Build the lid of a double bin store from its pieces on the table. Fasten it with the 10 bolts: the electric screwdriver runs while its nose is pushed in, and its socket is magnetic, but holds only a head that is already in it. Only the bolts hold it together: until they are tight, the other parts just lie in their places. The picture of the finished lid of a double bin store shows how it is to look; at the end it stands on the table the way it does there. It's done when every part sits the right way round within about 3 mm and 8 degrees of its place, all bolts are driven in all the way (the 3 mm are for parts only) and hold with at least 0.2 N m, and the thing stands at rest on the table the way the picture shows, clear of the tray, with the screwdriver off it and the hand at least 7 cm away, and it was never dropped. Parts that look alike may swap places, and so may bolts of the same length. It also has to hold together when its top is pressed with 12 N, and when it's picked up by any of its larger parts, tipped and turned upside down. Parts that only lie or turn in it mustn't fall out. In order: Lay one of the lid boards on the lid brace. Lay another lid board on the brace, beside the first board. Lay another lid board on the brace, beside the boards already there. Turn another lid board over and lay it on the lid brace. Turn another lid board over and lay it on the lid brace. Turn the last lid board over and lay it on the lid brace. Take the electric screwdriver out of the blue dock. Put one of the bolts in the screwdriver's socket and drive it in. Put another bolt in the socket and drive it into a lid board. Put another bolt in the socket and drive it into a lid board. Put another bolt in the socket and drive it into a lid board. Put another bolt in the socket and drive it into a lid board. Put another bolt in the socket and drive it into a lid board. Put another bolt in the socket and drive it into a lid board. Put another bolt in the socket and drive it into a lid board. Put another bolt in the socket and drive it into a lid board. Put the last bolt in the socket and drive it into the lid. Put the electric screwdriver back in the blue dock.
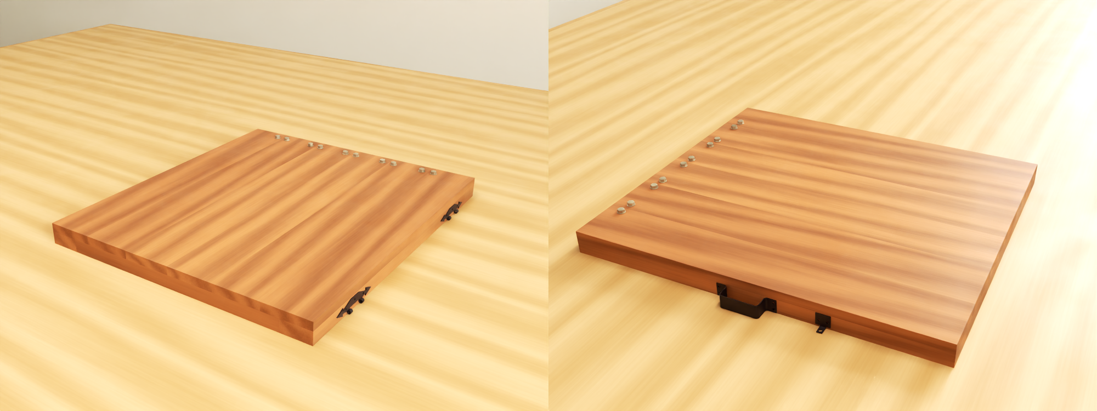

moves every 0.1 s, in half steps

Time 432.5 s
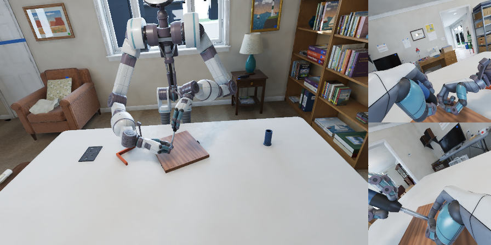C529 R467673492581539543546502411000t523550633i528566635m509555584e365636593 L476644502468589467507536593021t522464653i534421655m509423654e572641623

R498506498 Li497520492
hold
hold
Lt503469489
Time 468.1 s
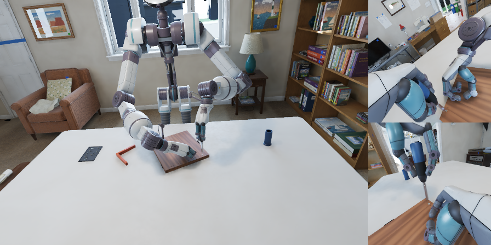C529 R490681483535576555585500447000t524544633i527573635m509555593e389623559 L511650480499600500521500598021t522463653i533420654m508423654e589621592

Lt502470490
hold
hold
R497496503 L500494502t503470489
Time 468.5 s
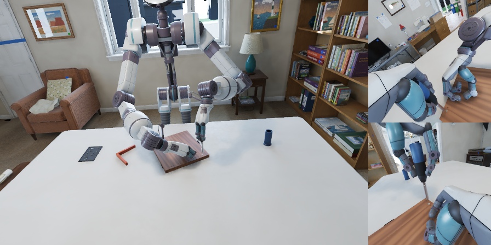C529 R490681483535576555585500447000t524544633i527573635m509555593e389623559 L511650480499600500521500598021t521464653i533421655m508423654e589621592

R493492508 L498486502i497520493
R483484514498496500500 L499472504497498503500
R470480525497494503500 L497458507495498505500
R455474536495492503500 L492442512493498508500
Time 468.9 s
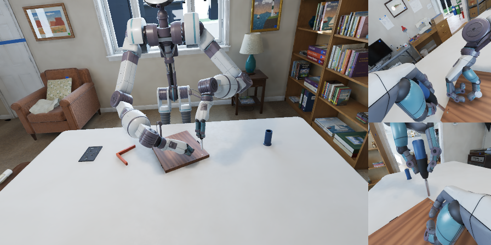C529 R487678486532578554586500448000t524544633i527573635m509555593e384623561 L511644480497600498521503598021t521463653i533421655m508423654e590620592

R441472549493488504500 L485428517490498510500
R430472556493484504500 L475424526488498511500
R425476561491482504500 L463426530486496513500m500511496
R421480560491482504500e418486536 L448442534487496515500
